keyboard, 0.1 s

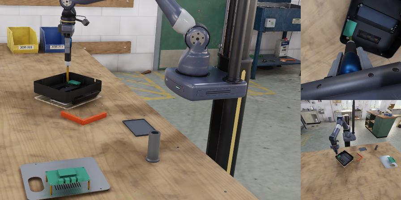R -349 464 1928, -1 100 0, 7 0 -100, 35. Base. Camera 664, 3 33 94, 100 -8 0

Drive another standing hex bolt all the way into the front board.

> x35
